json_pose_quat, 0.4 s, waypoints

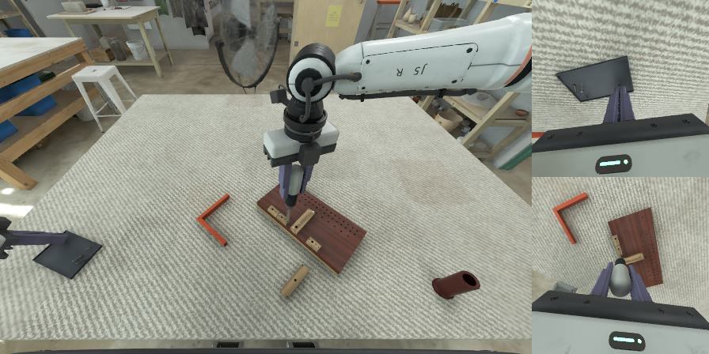R 428 -64 199, 0 0 -100, 34 -94 0, 34. L 384 604 26, 39 -17 -90, 41 91 0, 2. Base. Head 0 48. Camera 149 0 555, 67 0 -74, 0 -100 0
{"right": {"position": [0.428, -0.064, 0.199], "rotation": [0.001, 0.985, 0.174, -0.001], "gripper": 0.034}, "left": {"position": [0.384, 0.604, 0.026], "rotation": [0.215, 0.206, 0.954, -0.045], "gripper": 0.002}, "base": [0.000, 0.000, 0.000], "head": [0.000, 0.837]}

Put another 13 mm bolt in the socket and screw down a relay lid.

{"right": {"position": [0.428, -0.064, 0.200], "rotation": [-0.002, 0.985, 0.174, 0.000], "gripper": 0.000}, "left": {"position": [0.382, 0.604, 0.018], "rotation": [0.214, 0.206, 0.954, -0.047], "gripper": 0.000}}
